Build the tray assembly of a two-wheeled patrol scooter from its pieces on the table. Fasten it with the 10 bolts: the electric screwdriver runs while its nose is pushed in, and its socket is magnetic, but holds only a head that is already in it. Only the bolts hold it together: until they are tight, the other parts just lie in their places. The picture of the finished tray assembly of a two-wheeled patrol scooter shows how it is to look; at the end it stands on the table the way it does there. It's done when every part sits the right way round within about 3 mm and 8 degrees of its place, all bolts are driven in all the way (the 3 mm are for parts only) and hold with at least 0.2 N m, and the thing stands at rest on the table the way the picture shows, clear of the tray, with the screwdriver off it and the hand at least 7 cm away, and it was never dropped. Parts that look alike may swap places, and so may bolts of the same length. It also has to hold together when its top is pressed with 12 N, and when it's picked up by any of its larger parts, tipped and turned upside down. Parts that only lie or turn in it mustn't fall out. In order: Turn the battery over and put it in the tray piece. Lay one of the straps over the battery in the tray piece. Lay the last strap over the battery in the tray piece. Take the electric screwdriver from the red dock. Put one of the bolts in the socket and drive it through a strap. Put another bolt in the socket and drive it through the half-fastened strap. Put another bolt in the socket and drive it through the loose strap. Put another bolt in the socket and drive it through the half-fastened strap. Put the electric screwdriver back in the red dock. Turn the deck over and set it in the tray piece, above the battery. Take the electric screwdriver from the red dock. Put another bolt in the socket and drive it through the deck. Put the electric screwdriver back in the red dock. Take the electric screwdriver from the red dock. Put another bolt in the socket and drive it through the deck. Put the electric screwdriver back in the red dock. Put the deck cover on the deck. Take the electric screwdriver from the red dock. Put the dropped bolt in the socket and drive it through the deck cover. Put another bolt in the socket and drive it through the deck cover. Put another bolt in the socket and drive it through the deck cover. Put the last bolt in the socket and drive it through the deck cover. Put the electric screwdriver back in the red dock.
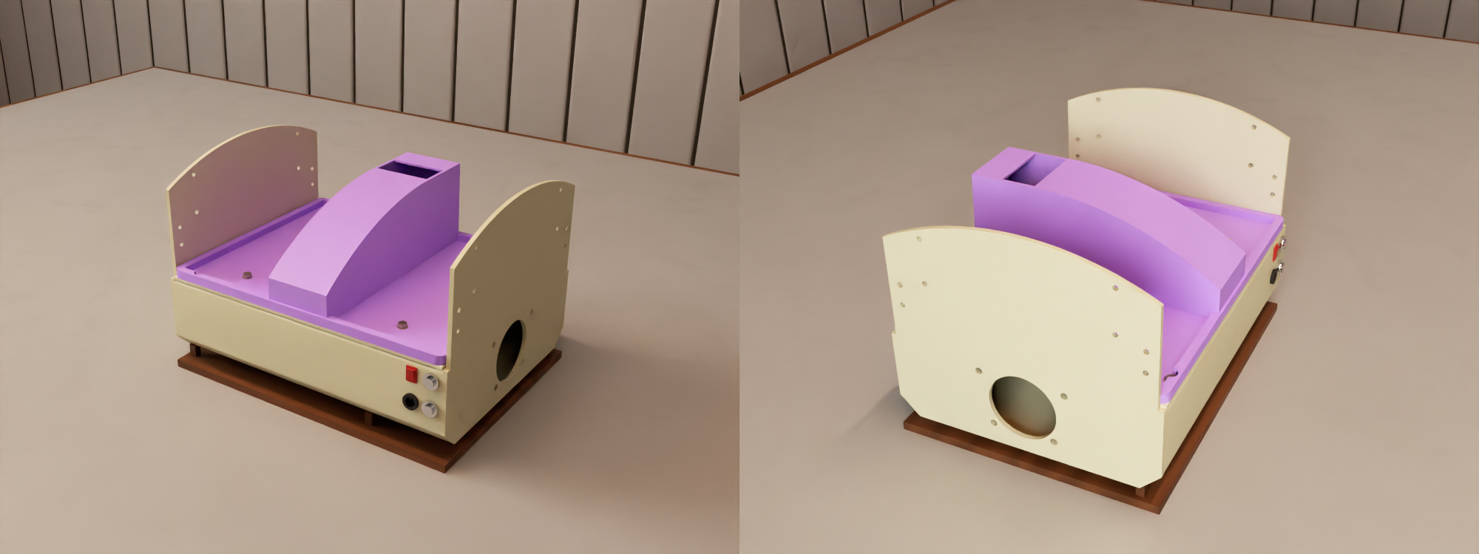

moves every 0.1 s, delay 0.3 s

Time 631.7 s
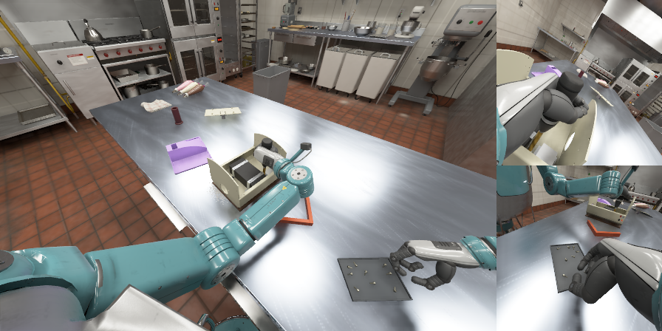C544 R597623274468587462423500563002t518534606i518559608m506543574e622572211 L517594374516526595598504482000t515457622i521453625m505458622e480598281 E521545

L500505500501501500500
L500505500
hold
hold
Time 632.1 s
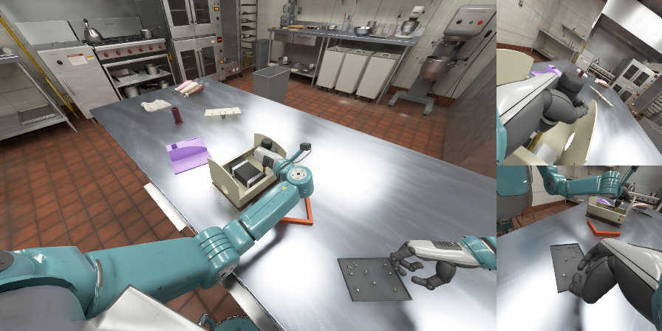C544 R597623274468587462423500563002t518534606i518559608m506543574e622572211 L517595374516526595598504482000t515457622i521453625m505458622e480598281 E521545

hold
L499506500
L500500500499500500500
hold
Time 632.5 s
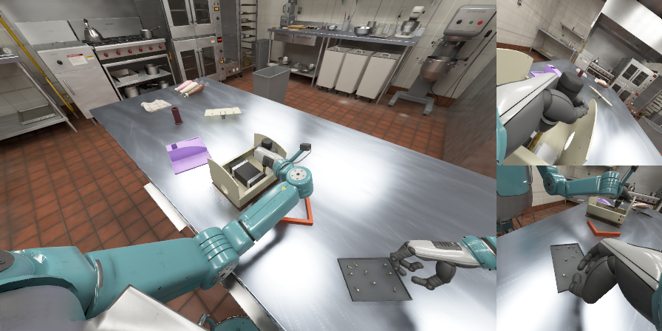C544 R597623274468587462423500563002t518534606i518559608m506543574e622572211 L517595374517526595598504482000t515457622i521453625m505458622e479598280 E521545

hold
hold
hold
hold
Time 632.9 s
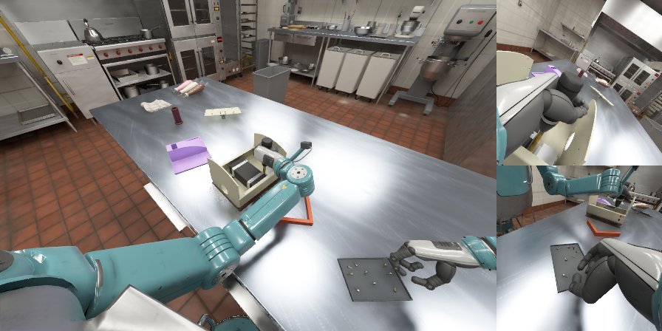C544 R597623274468587462423500563002t518534606i518559608m506543574e622572211 L517594374516528595598504482000t515457622i521453625m505458622e480598280 E521545

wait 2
L500500501
L500497501e497500504
L500493501
L501489501e497497507
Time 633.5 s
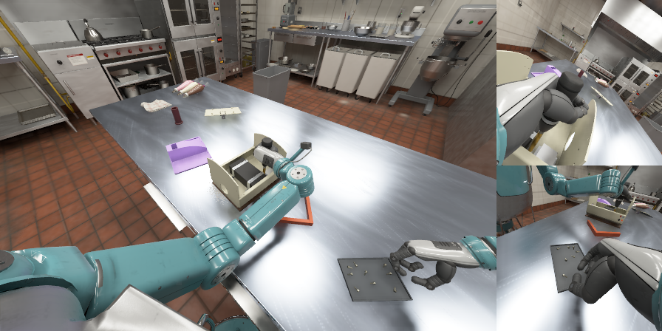C544 R597623274468587462423500563002t518534606i518559608m506543574e622572211 L517594374516527595598504482000t515457622i521453625m505458622e480598280 E521545

L502486501
L502487501e499495509
L502490501
hold
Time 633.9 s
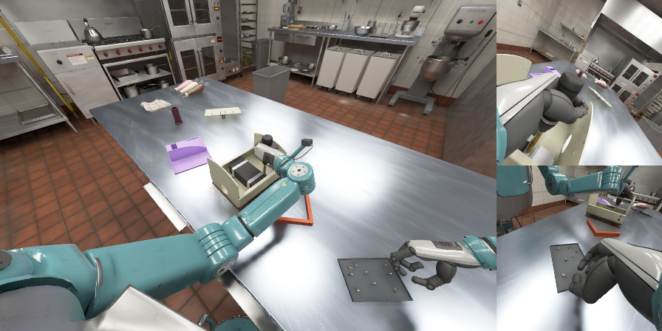C544 R597622274468587462423500563002t518534606i518559608m506543574e622572211 L517591375516526595598504482000t515457622i521453625m505458622e479598282 E521545

hold
hold
hold
hold
hold
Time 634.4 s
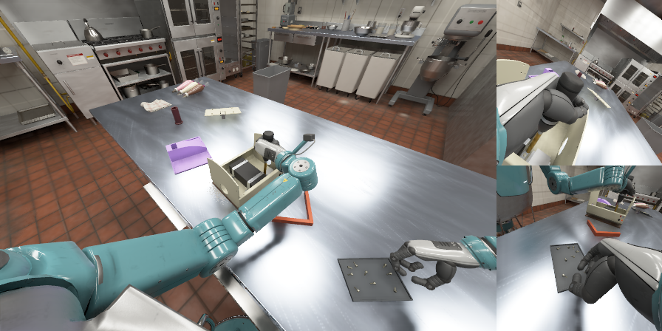C544 R597622274468587462423500563002t518534606i518559608m506543574e622572211 L517588375516526595598504482000t515457622i521453625m505458622e479596285 E521545

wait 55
Li496534476
hold
hold
hold
hold
hold
hold
hold
hold
hold
hold
hold
hold
hold
hold
hold
hold
hold
hold
hold
hold
L501493500e499498505
L501483500e497494511
L500471501e496490517
L499460501e496486522
L499455501e495481527
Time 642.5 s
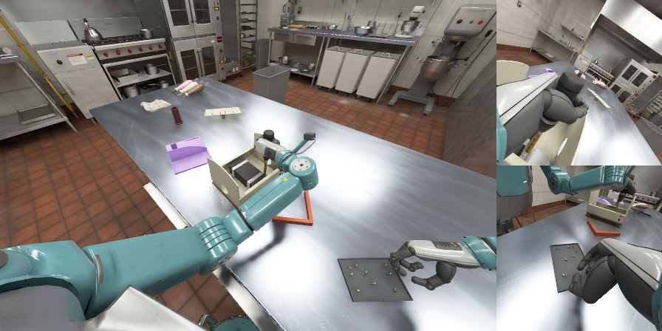C544 R597622274468587462423500563002t518534606i518559608m506543574e622572211 L518587375516526595598504482000t515457622i521453625m505458622e478596285 E521545

L500455501e494476530
L499457500e494473529
L499459500e495472526
L499465500e496474521
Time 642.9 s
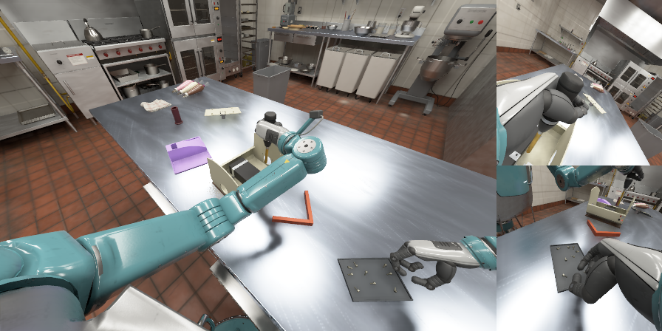C544 R597622274468587462423500563002t518534606i518559608m507543574e622572210 L517569375516526595598504482000t515457622i521453625m505458622e477590295 E521545

L500474499e497479516
L500485499
hold
L500498500
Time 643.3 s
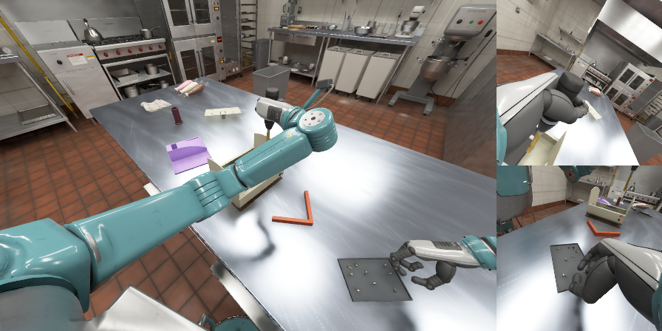C544 R597623274468587462423500563002t518534606i518559608m506543574e622572211 L517554375516526595598504482000t515457622i521453625m505458622e475579306 E521545

L500499500
hold
hold
hold
hold
